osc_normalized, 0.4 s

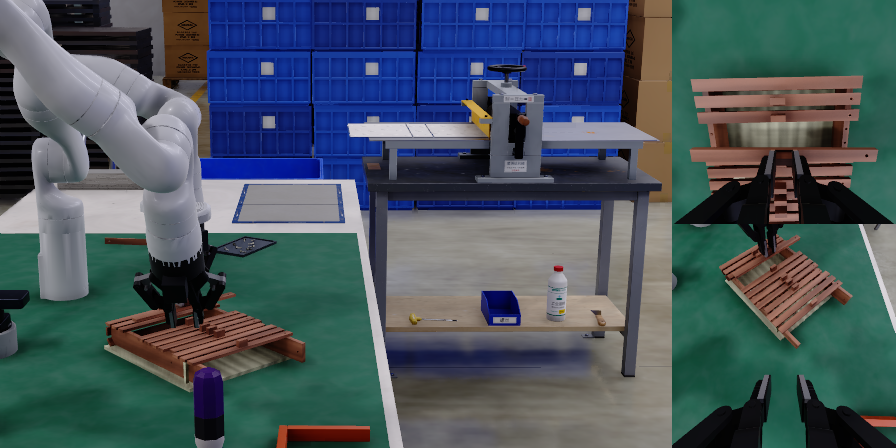R 389 -288 171, 0 50 -86, 100 0 0, 28. L 350 26 106, 0 0 -100, 76 65 0, 17. Camera 584 -1731 669, 2 97 -24, 100 -2 0

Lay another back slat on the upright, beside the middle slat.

[0.000, 0.000, 0.000, 0.000, 0.000, 0.000, 0.34, -0.018, -0.029, -0.042, -0.005, -0.006, 0.023, 0.74]
